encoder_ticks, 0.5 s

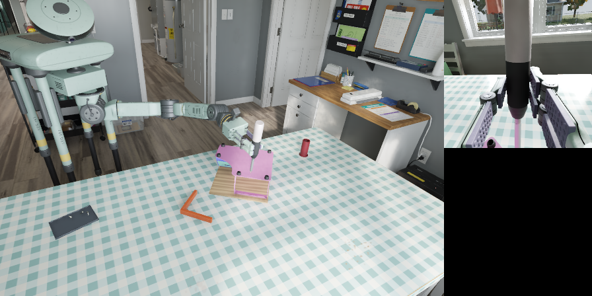R joints -49 87 71 68 88 25 17, 1053 84 286, 91 -38 -14, -40 -91 -8, 30. Torso joints 573. Base. Camera 1407 -671 777, -46 72 -52, 83 56 3
1494,3038,2852,2823,3046,2337,2238,30,573,0,0,2048

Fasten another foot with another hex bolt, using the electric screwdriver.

1571,2952,2687,2650,2891,2341,2539,0,574,0,0,2048
